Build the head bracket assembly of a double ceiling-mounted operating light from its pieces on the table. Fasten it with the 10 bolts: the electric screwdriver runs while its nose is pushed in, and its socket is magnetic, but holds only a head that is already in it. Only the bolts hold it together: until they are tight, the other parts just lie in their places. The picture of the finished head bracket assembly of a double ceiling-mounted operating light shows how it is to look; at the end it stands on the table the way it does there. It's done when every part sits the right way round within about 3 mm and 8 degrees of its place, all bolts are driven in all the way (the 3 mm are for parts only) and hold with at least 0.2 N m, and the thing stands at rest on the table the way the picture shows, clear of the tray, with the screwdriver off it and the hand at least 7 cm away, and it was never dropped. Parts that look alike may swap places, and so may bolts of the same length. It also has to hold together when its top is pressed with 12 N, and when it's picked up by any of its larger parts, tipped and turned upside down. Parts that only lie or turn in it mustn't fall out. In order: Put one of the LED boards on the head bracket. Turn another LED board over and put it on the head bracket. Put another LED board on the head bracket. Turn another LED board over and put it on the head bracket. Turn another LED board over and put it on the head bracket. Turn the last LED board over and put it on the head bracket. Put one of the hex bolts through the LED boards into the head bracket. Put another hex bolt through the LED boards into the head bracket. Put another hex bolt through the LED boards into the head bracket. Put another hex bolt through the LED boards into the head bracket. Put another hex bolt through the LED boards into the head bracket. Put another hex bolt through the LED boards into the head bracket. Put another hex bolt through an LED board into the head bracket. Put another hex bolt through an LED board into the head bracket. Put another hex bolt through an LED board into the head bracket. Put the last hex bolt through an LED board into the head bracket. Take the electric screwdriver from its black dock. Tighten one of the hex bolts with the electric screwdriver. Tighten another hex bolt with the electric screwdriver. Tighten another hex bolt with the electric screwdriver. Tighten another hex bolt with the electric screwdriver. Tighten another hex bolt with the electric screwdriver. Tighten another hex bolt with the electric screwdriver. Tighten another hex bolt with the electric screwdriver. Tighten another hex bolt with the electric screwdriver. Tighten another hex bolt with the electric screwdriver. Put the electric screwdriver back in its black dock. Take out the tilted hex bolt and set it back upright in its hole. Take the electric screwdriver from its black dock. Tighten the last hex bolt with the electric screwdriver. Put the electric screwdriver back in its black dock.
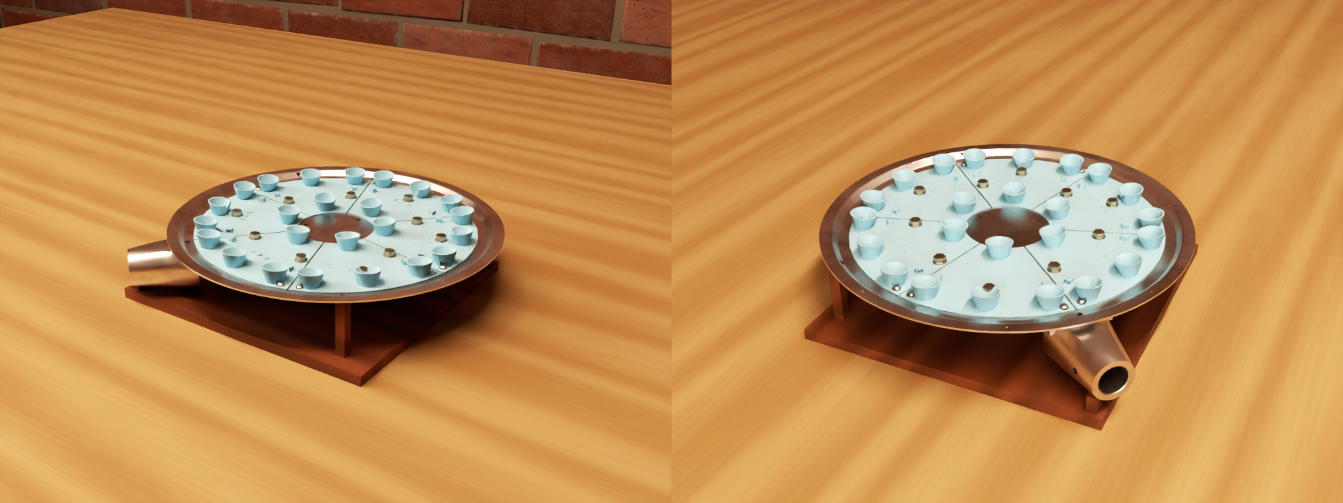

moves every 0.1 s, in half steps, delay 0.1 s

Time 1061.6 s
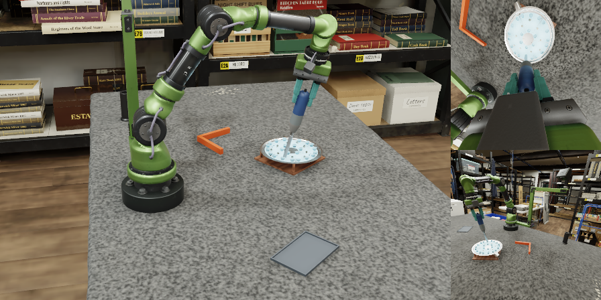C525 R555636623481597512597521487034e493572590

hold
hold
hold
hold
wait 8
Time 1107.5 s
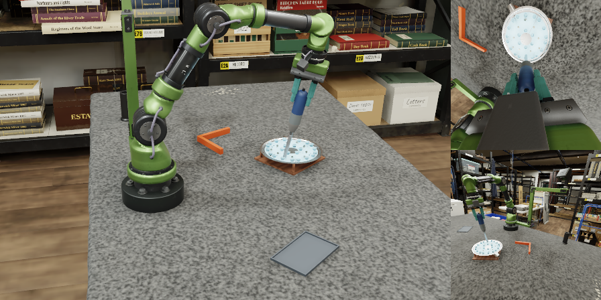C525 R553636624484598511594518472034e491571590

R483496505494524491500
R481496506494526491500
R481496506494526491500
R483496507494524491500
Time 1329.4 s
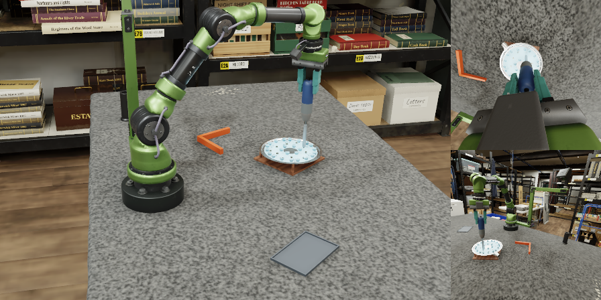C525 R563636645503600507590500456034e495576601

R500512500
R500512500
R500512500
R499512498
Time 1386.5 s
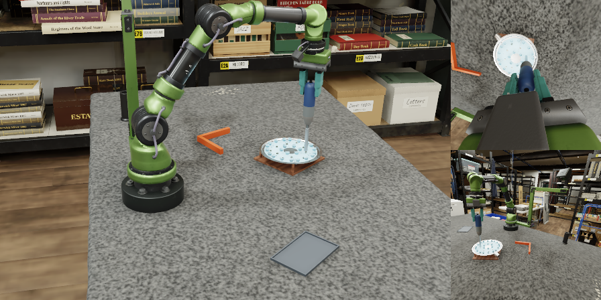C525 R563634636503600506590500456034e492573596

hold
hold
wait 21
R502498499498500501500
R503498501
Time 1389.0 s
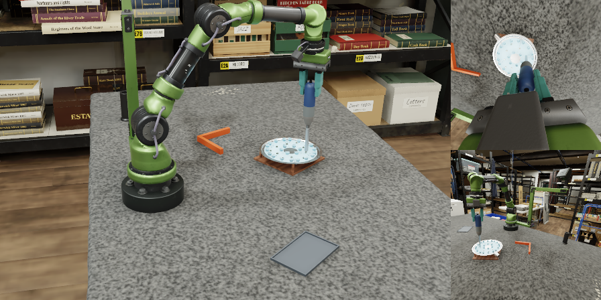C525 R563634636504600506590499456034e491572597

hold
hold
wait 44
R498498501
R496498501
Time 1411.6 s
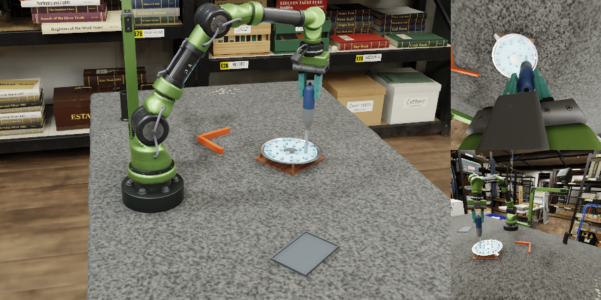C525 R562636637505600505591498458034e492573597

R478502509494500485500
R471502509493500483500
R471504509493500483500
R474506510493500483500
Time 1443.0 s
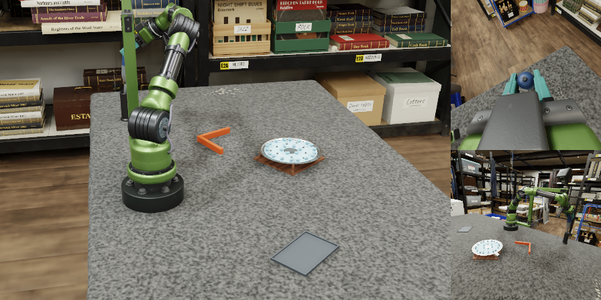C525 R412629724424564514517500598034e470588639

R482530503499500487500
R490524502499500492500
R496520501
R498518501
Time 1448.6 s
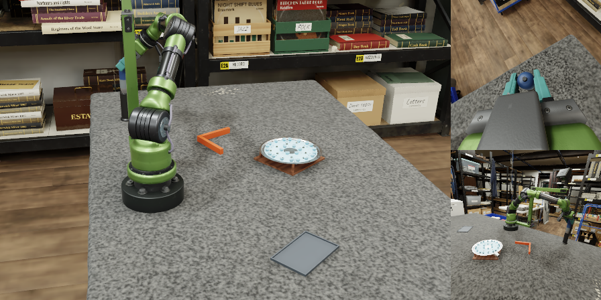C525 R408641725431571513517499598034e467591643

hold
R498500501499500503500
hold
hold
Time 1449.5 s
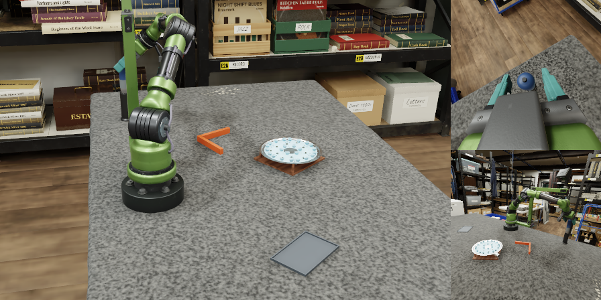C525 R408642725430571513517499598066e467591643

hold
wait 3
R506494500
R514486499e516502496
R526474496
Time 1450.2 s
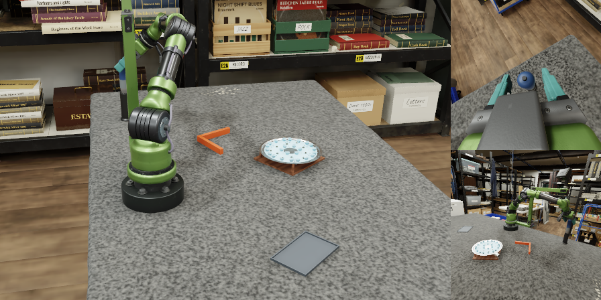C525 R409641725430571513517499598066e467591642

R536464494
R542456492
R544456491
R538462493
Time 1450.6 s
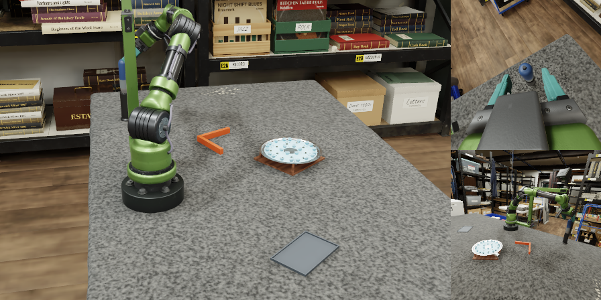C525 R417633723430570513518499598066e471589640

R528472493
R516484496
R506494500
hold
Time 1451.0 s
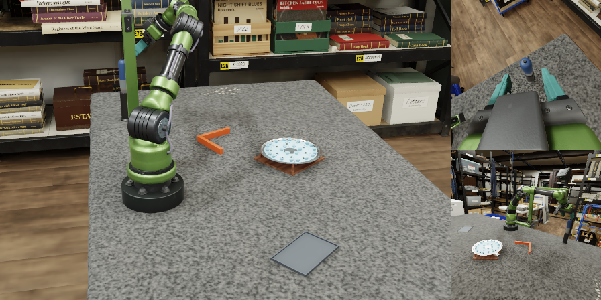C525 R422627722430570513518499598066e473587638

hold
hold
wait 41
R502496499500502500500
R506482500499508498500
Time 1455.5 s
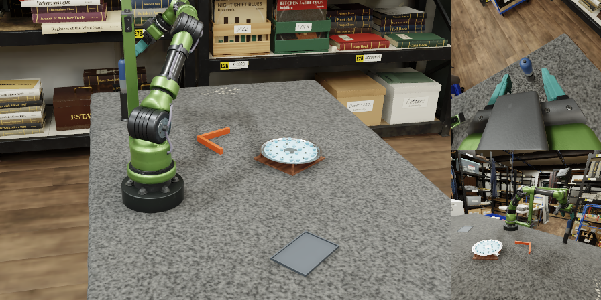C525 R422628722430571513518499598066e473587638

R520472501499518498500
R542472503499538498500
R561480502499554496460
R572490502498564494460
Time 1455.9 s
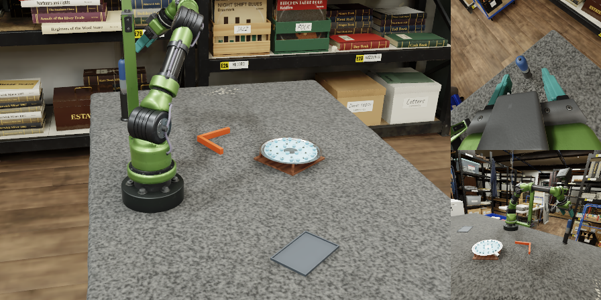C525 R429622722436572527538500593066e474582632

R576500502498568494460
R575508500497568497500
R576512496495568498460
R574516492494568496473
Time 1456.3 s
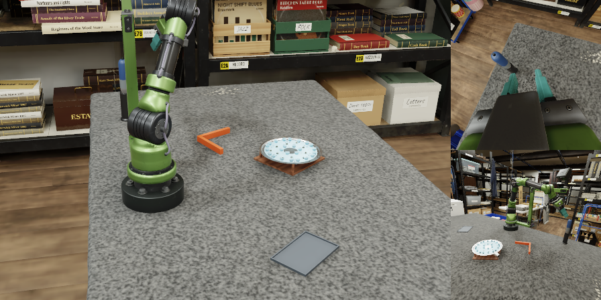C525 R445623723458574552578500563032e470570617

R574518490494568496500
R575518489495568498500
R577516487495568498500
R575518483494568500500e479494491
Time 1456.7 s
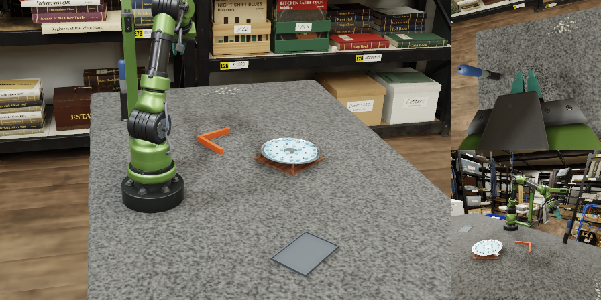C525 R461627720490577563599499516012e462565609

R576520481494570500500e490498497
R576520481494570502500e497502508
R574520479494570502500e501506514
R574518475494570502500e508508520
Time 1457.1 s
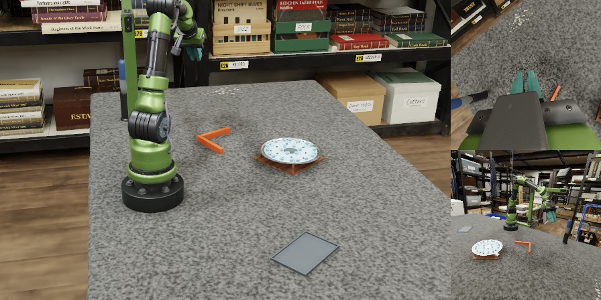C525 R478631716521580556594500465012e459564608

R573516471496570501500e515512522
R572520469497570503500
R572520469497570503500e523518532
R568522466495568504500
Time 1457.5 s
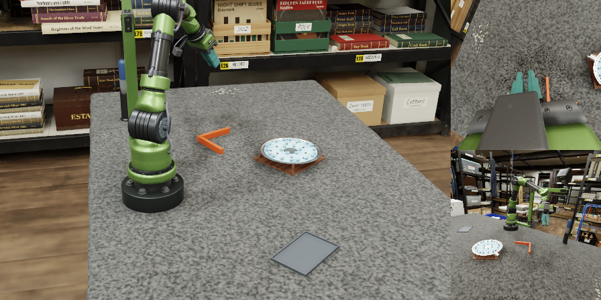C525 R494635710544582536564500423012e462567613

R570522464498568505500
R564522462498568505500
R563524458498568505500
R561526459500568504500
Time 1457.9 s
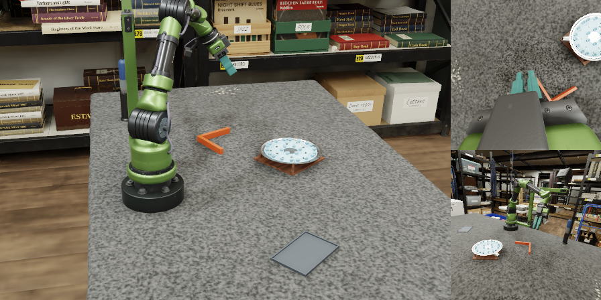C525 R508640702552585509517499402012e466571621

R561526459500568506500
R560526455502568506500
R557526454501568504500
R554526453501568504500
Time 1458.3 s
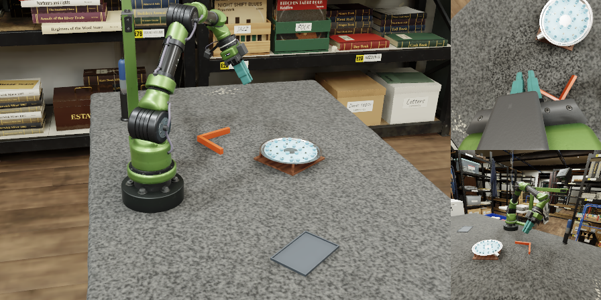C525 R521645692547587483466500406012e471578629

R553526453502568506500
R549526450504568505500
R548526449503568503500
R548526449503568503500
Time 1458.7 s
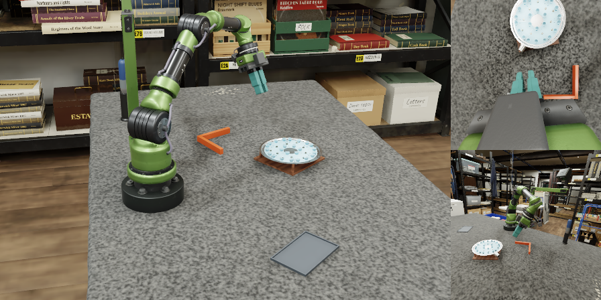C525 R532651681529589465424500435012e478586634

R549528450505568502500
R548530449507566502500
R546532447505566502500
R541534447504568500500
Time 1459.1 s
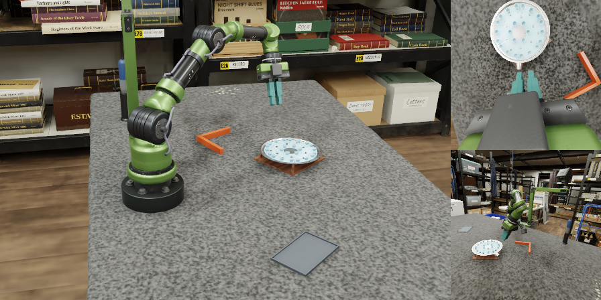C525 R543657670508591459402500481012e488594635

R540538448506568500500
R540540448506568498500
R536544449506566498500
R530552451506562498500
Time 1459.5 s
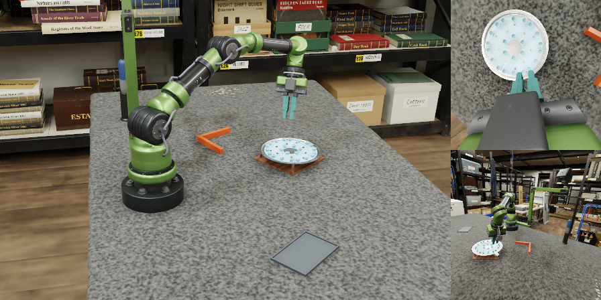C525 R552666659487592464405500533012e499600631

R525558456504554499500
R518550474502534499500
R508534488502516499500
R503516497
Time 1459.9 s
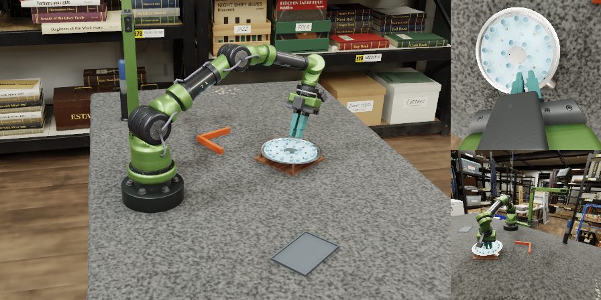C525 R556677651477593472421499562012e506604626

hold
hold
hold
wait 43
R499502503500506500500
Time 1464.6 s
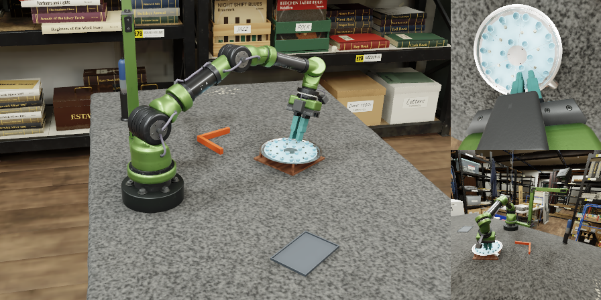C525 R556678651477593473422499562012e506605626

R497502503500514500500
R497504503500516500500
R499508503500510500500
R499510503500504500500
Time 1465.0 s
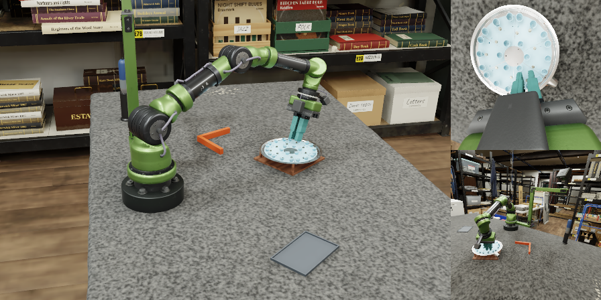C525 R556679652475593475428499569012e507605626

R498510501
R498510501
hold
hold
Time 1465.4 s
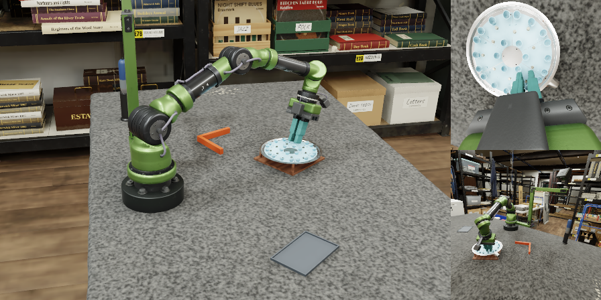C525 R556681652475593475428499570012e507606626

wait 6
R501500497
hold
R501500497
hold
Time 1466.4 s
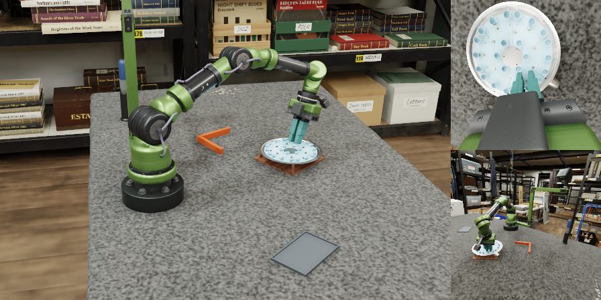C525 R556681652475593475428499570012e507606626

hold
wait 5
R499500503
hold
hold
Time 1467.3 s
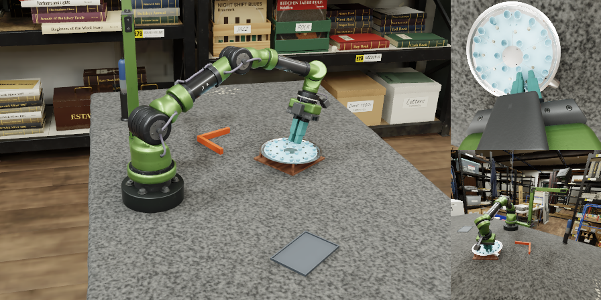C525 R556681652475593475428499570012e507606626

hold
hold
hold
Re493502509
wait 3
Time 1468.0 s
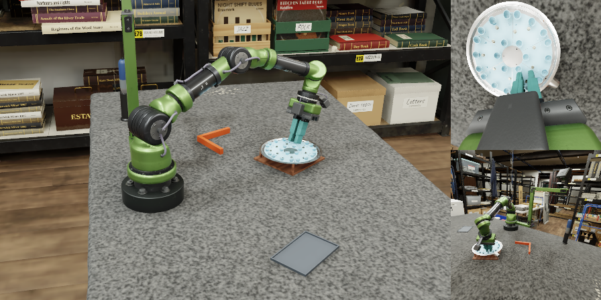C525 R556681652475593475428499570012e506606627

R500500500500500500497
hold
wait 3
R500500500500500500497
hold
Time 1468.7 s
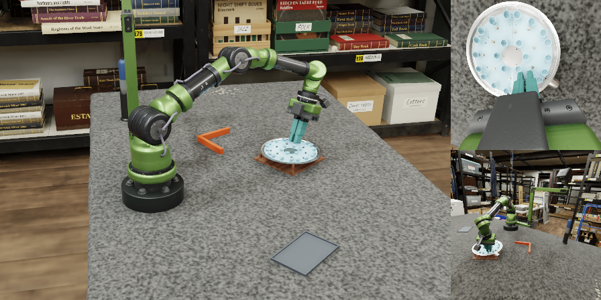C525 R556681652475593475428499570008e506606627

hold
hold
hold
R500500500500500500507
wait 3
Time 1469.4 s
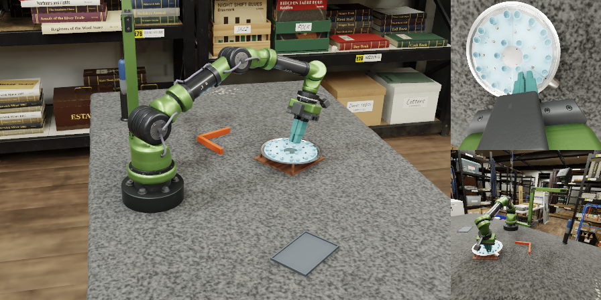C525 R556681652475593475428499570006e506606627

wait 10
R496496501
R494494500
R494494500
R496492500
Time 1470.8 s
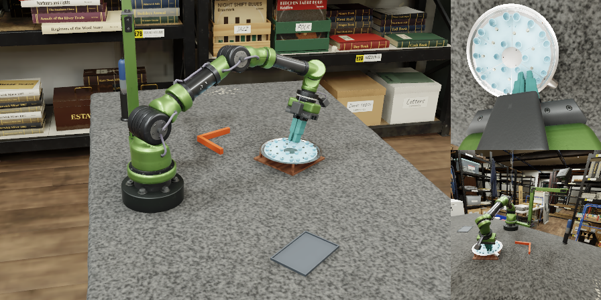C525 R555680652475593475428499570006e506605627

R498486501
R500482500
hold
hold
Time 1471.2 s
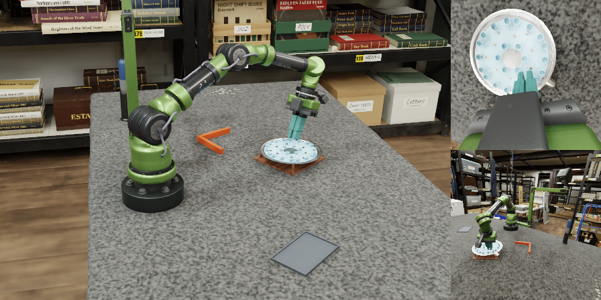C525 R554677652475593475428499570006e505604627

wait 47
R500498500
R502486495
R504472488500498500500
R513462467501490497500
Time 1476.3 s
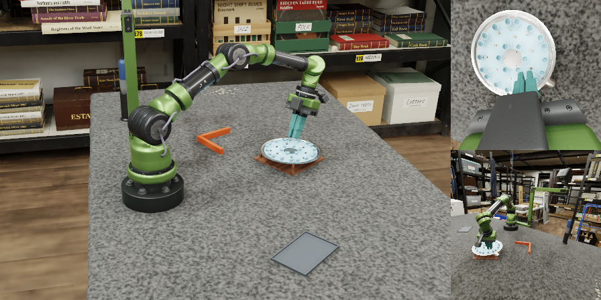C525 R555676652475593475428499570006e505603627

R523460444501482497500
R529466422504476499500
R530474408504470499500
R527480405505468496500
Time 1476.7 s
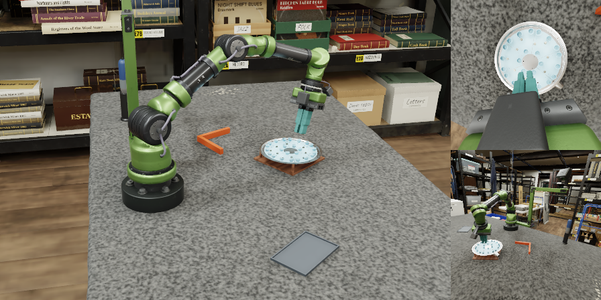C525 R559668640479594474420499560006e504595621

R524486404505468496500
R521494401504470499500
R518498400504470499500
R514498400506468498500
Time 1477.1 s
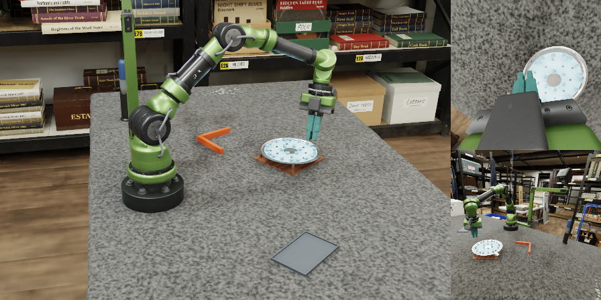C525 R564665619488596473408499540006e501586611

R511498399506468498500
R508500400506468498500
R506502401506468498500
R501502400504468500500
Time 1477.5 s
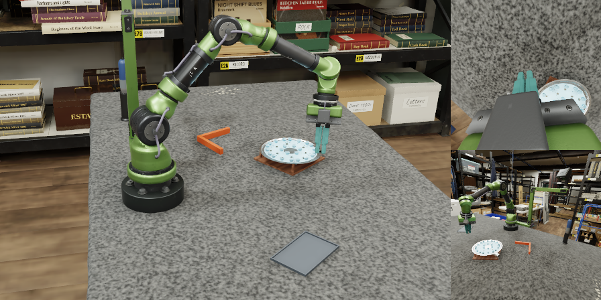C525 R567665597495597476401500517006e499579600

R497504400504470500500
R491504400506468500500
R487504402506468500500
R484506401504468500500
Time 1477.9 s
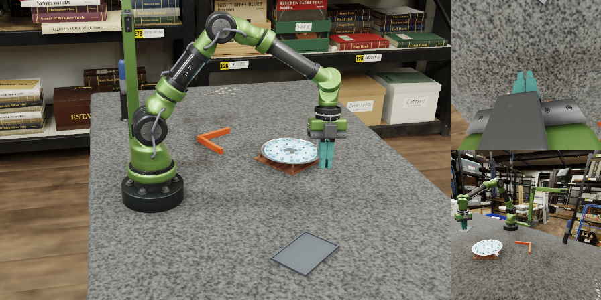C525 R566666575501598480400500492006e496574589

R482508402505468502500
R478510406505466502500
R472512408505466502500
R468512409505466502500
